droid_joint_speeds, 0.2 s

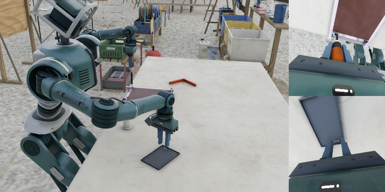R joints 83 33 -93 89 -96 82 -3, 500 -142 42, 1 0 -100, -86 51 0, 25. L joints 91 114 -76 127 -81 102 14, 233 469 186, 1 0 -100, 1 -100 0, 30. Torso joints 310. Base. Camera 582 -1207 738, -14 90 -41, 99 16 1

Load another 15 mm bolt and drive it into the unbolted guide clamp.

[0.00, -0.01, 0.00, -0.01, 0.00, 0.00, 0.00, 0.77, -1.68, 0.29, 1.08, -0.01, 0.34, -0.80, -0.16, 1.00, -0.002, 0.000, 0.000, 0.00]
